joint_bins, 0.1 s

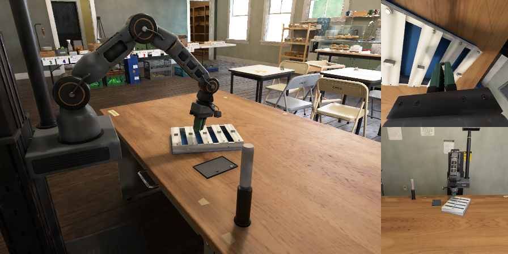R joints 1 47 90 3 57 67, 528 -1 101, -22 5 -97, -92 -34 19, 5. Torso joints 510. Base. Camera 103 -921 514, 36 85 -38, 92 -39 -2

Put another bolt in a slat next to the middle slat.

113 131 123 112 133 150 0 128 128 128 128
